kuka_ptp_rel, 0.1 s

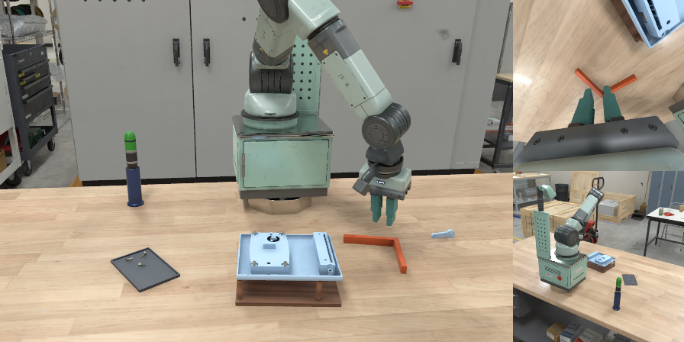R joints 8 51 38 111 -27 37 -96, 378 168 127, -20 16 -97, -64 -77 0, 20. Camera 1257 -218 573, -93 11 -35, 11 99 1

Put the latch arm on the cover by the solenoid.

PTP_REL {A1 -4.76, A2 -1.00, A3 -2.34, A4 1.02, A5 0.63, A6 -2.93, A7 6.52}
GRIP(24.0)
